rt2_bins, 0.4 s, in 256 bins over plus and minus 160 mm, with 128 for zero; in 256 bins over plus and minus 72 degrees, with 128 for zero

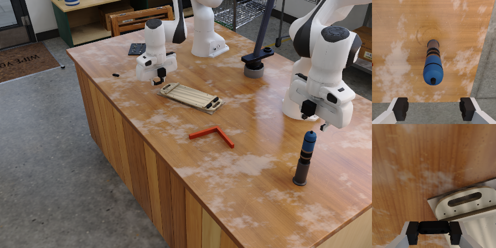R 498 -114 70, 0 -1 -100, -100 -2 0, 36. L 380 660 263, 0 1 -100, 1 100 1, 62. Camera 1173 1180 917, -43 -67 -60, -84 55 -2

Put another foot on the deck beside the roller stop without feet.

0 111 140 118 128 128 160 255 128 128 128 128 128 128 57
